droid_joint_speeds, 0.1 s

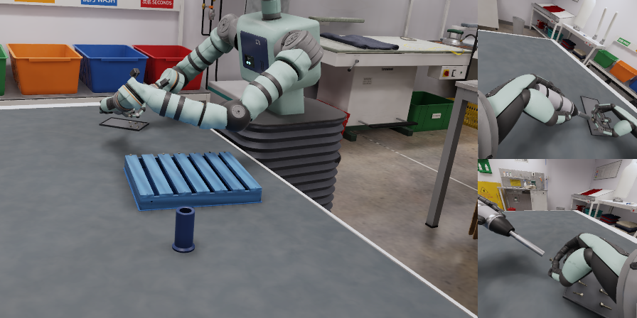R joints 38 40 -47 121 23 -91 145, 525 -100 54, 45 51 -73, 80 -59 8, 0, tips 15 34 90, 16 44 91, 6 36 57. L joints 59 21 -19 67 107 -81 50, 599 2 119, -47 -76 -44, -88 40 24, 26, tips 13 -17 104, 20 -55 106, 5 -56 105. Torso joints 185. Base. Camera 1025 1567 567, -46 -82 -35, -88 46 9

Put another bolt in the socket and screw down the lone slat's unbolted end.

[0.12, -0.10, 0.05, -0.09, 0.31, -0.23, -0.10, 1.00, 0.000, 0.000, 0.000, 0.000, 0.000, 0.000, 0.000, 0.000, 0.000, 0.00, 0.00, 0.00, 0.00, 0.00, 0.00, 0.00, 0.87, 0.000, 0.000, 0.000, 0.000, 0.000, 0.000, 0.000, 0.000, 0.000, 0.000, 0.000, 0.000, 0.00]
